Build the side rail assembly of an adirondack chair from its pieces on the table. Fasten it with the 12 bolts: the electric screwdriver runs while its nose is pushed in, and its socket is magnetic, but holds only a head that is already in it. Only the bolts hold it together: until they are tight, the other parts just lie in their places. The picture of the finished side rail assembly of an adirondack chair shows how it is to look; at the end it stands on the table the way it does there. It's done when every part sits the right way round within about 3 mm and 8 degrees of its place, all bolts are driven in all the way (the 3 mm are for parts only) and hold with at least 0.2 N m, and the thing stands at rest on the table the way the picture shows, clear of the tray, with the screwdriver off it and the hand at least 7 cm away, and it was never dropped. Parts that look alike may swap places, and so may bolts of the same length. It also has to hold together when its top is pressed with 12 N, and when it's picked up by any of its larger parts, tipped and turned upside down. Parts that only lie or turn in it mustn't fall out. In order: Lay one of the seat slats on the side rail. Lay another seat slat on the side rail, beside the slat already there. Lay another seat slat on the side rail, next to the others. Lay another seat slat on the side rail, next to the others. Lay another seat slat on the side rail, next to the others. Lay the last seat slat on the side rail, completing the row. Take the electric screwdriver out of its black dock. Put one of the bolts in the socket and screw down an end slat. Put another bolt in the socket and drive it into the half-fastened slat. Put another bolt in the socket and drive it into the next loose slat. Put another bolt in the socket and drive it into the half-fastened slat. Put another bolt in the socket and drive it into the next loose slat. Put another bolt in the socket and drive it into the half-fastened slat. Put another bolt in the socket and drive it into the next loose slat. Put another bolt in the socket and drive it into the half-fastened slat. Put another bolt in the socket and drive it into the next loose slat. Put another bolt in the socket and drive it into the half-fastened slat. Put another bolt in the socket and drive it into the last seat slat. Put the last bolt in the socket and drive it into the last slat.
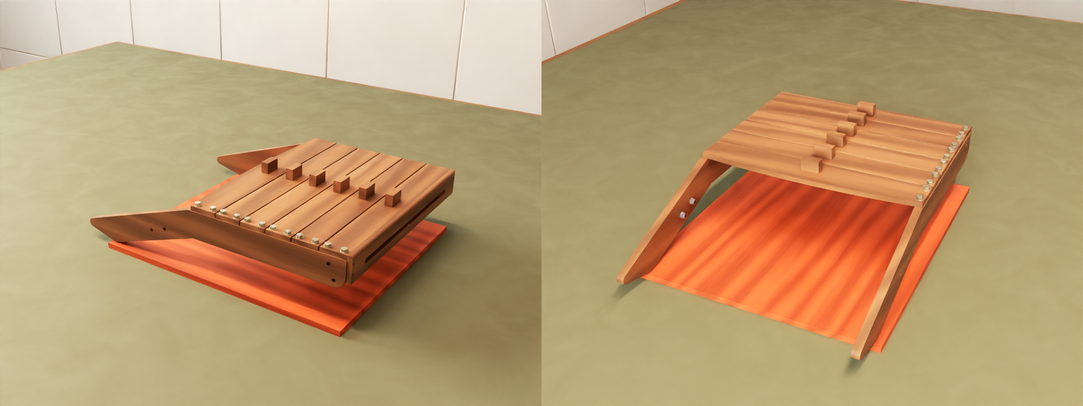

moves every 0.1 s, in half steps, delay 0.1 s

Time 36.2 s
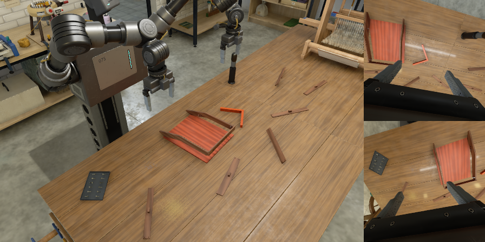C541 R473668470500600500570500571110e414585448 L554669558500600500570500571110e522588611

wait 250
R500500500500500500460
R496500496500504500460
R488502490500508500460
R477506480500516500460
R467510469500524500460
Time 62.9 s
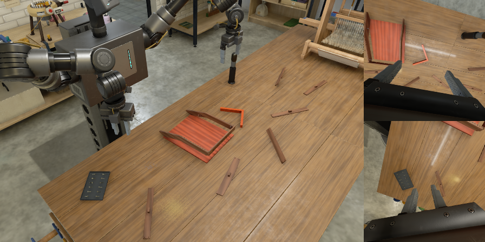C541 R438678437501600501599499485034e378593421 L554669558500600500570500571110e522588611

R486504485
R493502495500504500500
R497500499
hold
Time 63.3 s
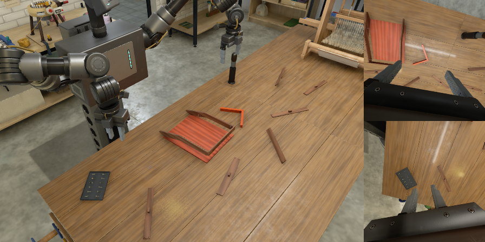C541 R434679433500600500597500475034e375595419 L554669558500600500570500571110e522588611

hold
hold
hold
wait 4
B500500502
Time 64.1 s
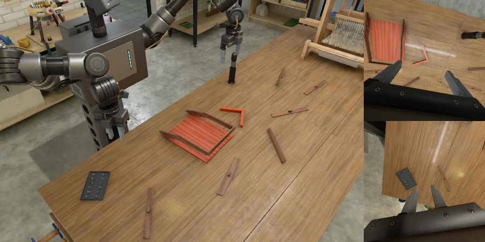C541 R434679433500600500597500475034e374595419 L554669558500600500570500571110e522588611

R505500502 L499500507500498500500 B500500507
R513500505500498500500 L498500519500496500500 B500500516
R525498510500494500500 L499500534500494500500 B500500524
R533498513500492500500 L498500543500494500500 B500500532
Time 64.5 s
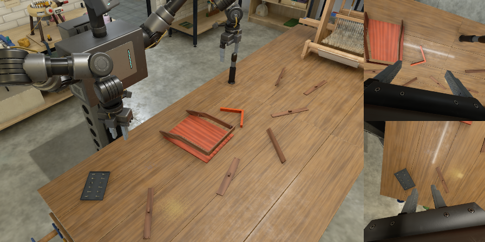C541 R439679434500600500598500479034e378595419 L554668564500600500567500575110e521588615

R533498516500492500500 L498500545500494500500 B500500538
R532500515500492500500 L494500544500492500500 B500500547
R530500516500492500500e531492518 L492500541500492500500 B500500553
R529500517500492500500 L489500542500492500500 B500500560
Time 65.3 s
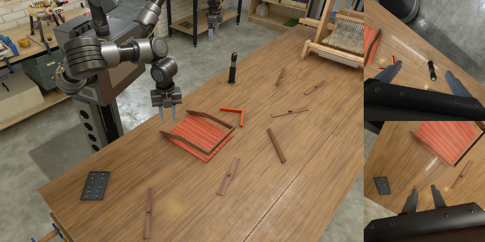C541 R483679461500600500598500519034e427593427 L537669626500600500533500595110e491592660

R513500515500496500500 L486498521 B500500583
R511500516500496500500 L487500520500496500500 B500500584
R508500514500496500500 L488500516 B500500586
R505500508 L489500511502496500500 B500500587
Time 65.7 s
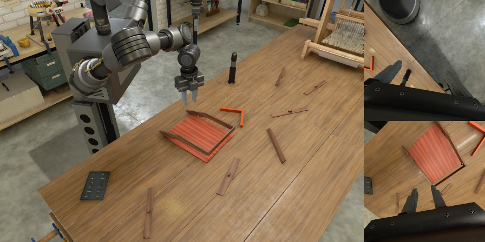C541 R502679484500600500591500541034e458593441 L517669657500600500510500600110e460594683

R503498505500498500500 L491498507 B500500588
R502500502 B500500588
R499500502 B500500587
R498500499 B500500586
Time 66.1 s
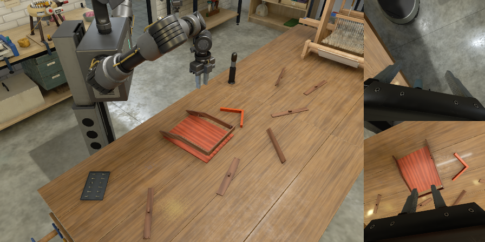C541 R517679514500600500577500564034e485593462 L485669685500600500483500599110e424594695

R497500497 L503500497 B500500583
R497498492500502500500 L507498495500502500500 B500500580
R498500487 L513498494 B500500576
R499500483500504500500 L517498492500504500500 B500500572
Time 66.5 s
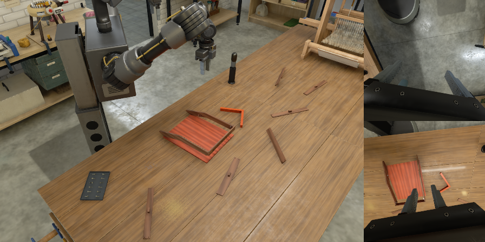C541 R523679547500600500558500582034e505593486 L448669704500600500458500591110e391594698

R500500480500504500500 L521500491500504500500 B500500568
R499500479500506500500 L525500492500504500500 B500500561
R500500476500506500500 L529500491500504500500 B500500555
R503500472500506500500 L532498493500506500500 B500500548
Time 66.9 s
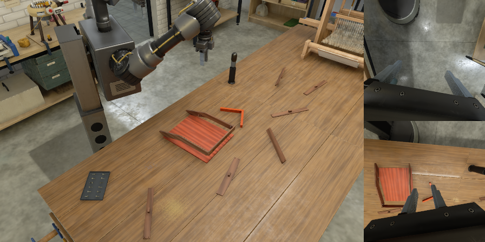C541 R522679568500600500544500590034e516593505 L424669710500600500444500583110e366593694

R505500468500506500500 L536498491500508500500 B500500541
R506500468500506500500 L539498492500508500500 B500500534
R506500466500508500500 L540500492500508500500 B500500526
R507500467500508500500 L543500494500508500500 B500500518
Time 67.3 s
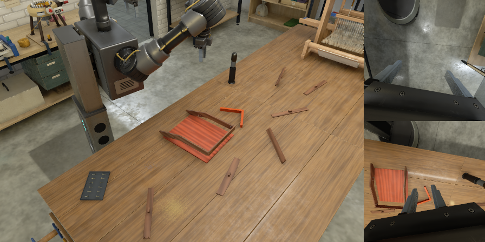C541 R521679576500600500537500593034e522594515 L413669712500600500438500579110e356590690

R506500465500508500500 L544500494500508500500 B500500510
R505500464500508500500 L545498494500508500500 B502500504
R505500466500508500500 L540498493500506500500 B509500500
R505502474 L531500495500504500500 B520500500
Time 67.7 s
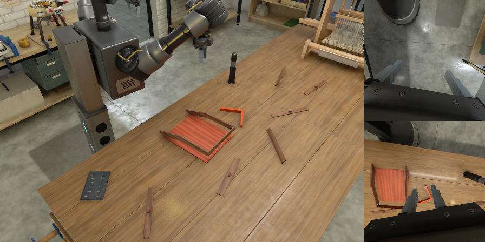C541 R522678573500600500540500592034e525594513 L417668711499600500441500580110e359588688

R506502488 L523502501500504500500 B533500500
R507504500500502500500 L516506505 B543500500
B553500499
B560500500
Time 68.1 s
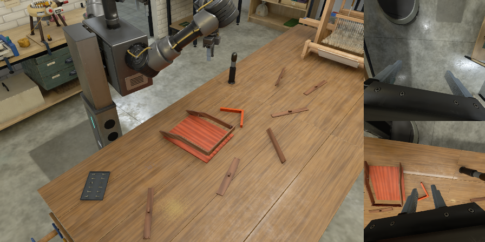C541 R534679579500600500542500591034e535595517 L432669719499600500442500582110e372588695

B566500500
B569500500
B571500500
L501500502 B570500500
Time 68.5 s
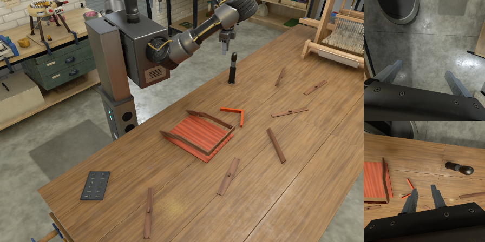C541 R556679594500600500542499591034e556595531 L454669735499600500442500582110e394588710

B567500500
B561500500
B555500501
L496498498 B545500501
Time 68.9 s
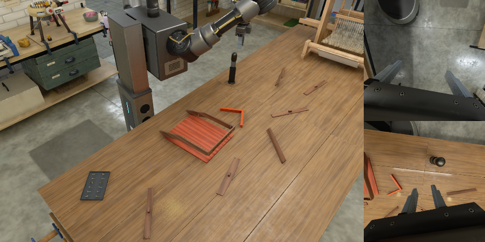C541 R579679610500600500542500591034e578595547 L477669751499600500442500582110e416588726

R498498497 B535500500
R495496496500500500500 B524500500
B512500500
B503500498
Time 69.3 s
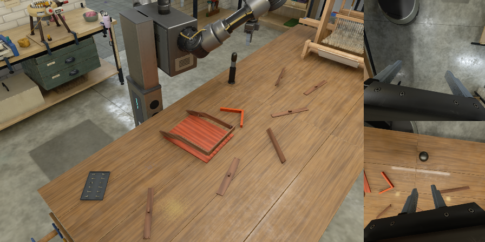C541 R590679618500600500542500591034e591595556 L487669759499600500442500582110e429588735

R496498491 L504498495 B500500493
R500498483500502500500 L515498494500502497500 B501500486
R505502476500506500500e496498475 L531500494500506500500 B502500478
R508504471 L541500494500508500500 B502500471
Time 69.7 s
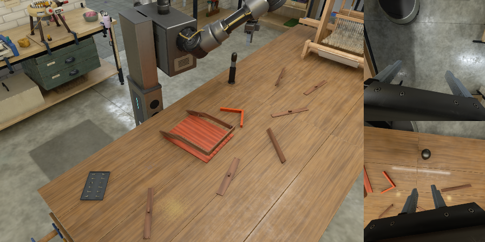C541 R589678613500600500545500589034e591595554 L493668757500600500445500583110e433587736

R505502468500506500500 L541500490500508500500 B503500465
R500498466500506500500 L537498488500506500500 B503500459
R498498470500508500500 L532498488500506500500 B504500453
R498500472500508500500 L533500488500506500500 B504500447
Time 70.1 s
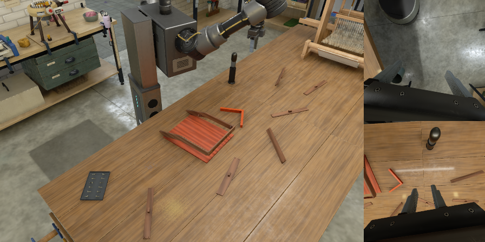C541 R591679595500600500558500582034e586595537 L517668752500600500458500591110e453586738

R499502473 L534500486500506500500 B505500441
R498502473500506500500 L531500485500506500500 B506500437
R494500474500506500500 L527498484500506500500 B507500431
R492498474500506500500 L525500484501506498500 B507500427
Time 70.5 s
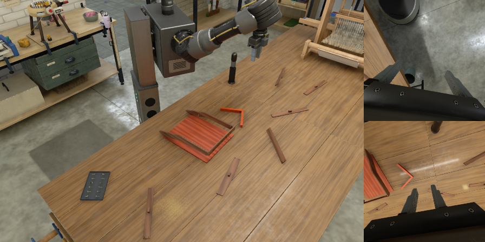C541 R589679569500600500574500567034e574596513 L550669738499600500478500598110e483586736

R492498477500506500500 L524500483501506498500 B506500422
R491500480 L520500482 B507499419
R491500484500504500500 L516498484500504500500 B507499416
R493500486 L513498486 B508499415
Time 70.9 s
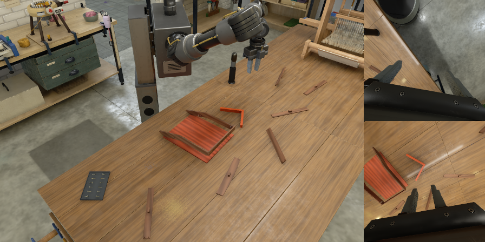C541 R580679543500600500587500549034e552597489 L580669716500600500501500600110e518585727

R493500491500502500500 L510500491 B508499413
R492498493500502500500 L507500492500502500500 B508499410
R494500492 L504500491 B507499411
R493498495500502500500 L502498492500502500500 B508499409
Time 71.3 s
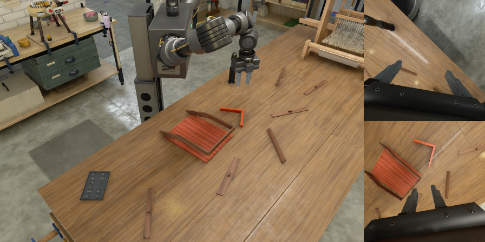C541 R561679512500600500598500521034e522598470 L613669678500600500530500595110e552585709

B508499412
R500500500 L498500500 B508499412
B507499412
R502500502 L498500504 B507499414
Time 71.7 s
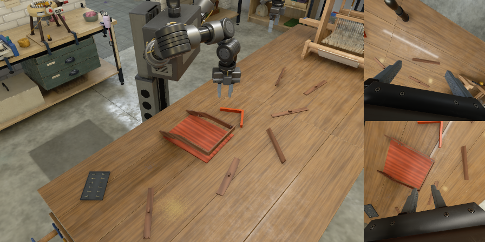C541 R537679491500600500600500495034e489598460 L630669638500600500554500584110e579585683

R504500503500498500500 L497498506 B507499418
R507498505 L496498513500498500500 B507499419
R512498505500498500500 L498500515 B507499424
R512498505500498500500 L500500519500496500500 B507499427
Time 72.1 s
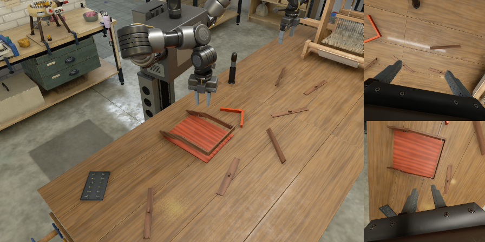C541 R513679479500600500596500473034e458598460 L636669601500600501572500570110e598585656

R515500505500496500500 L502500521 B506499432
R517500503500496500500e519490504 L502498523500496500500 B505499438
R521500505500494500500 L501498529500494500500 B505499442
R524498505500494500500 L503500530499494498500 B504499447
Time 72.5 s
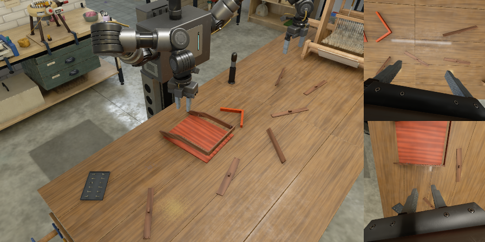C541 R494679473500600500590500457034e435597465 L636668573500600501583500556110e608585632

R524500504500494500500 L506502529500494500500 B504499453
R526500502500494500500 L507500529500494500500 B503499460
R526500501500494500500 L507498534500494500500 B503499465
R528500501500494500500 L508500537500494500500 B502499472
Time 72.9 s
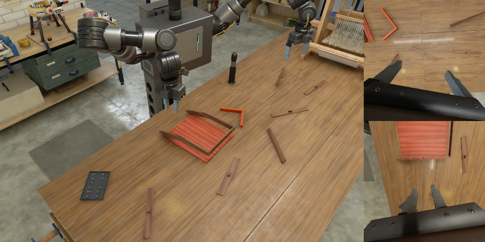C541 R483679471500600500586500449034e423596471 L633668557500600500587500549110e614585617

R528498503500494500500 L509500537500494500500 B502500479
R531498503500494500500 L511500538500492500500 B501500487
R533500501500492500500 L512500539500492500500 B500500493
R533500501 L511500538500494500500
